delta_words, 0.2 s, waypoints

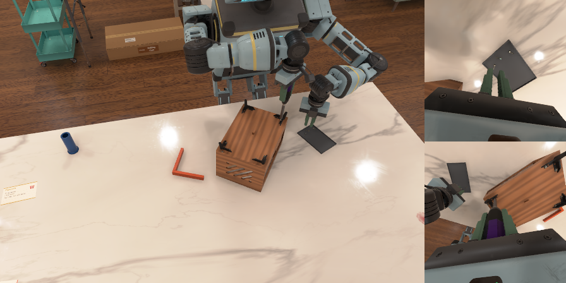R 261 772 873, 1 100 0, -69 1 -72, 29. L 416 1009 959, 0 100 0, 94 0 -34, 12. Base. Camera 1082, -1 76 65, 100 1 0

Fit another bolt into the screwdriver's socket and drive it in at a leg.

R up 1 tipaway 0 close 29 L away 1 tipaway 0 B500500500
